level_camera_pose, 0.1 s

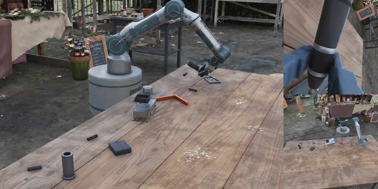R 393 624 2164, -29 58 76, 41 -65 65, 30. Base. Camera 703, 0 34 94, 100 -1 0
R598656791471558576541435565030 B500500500

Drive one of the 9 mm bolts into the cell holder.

R598657791470558576540436565000
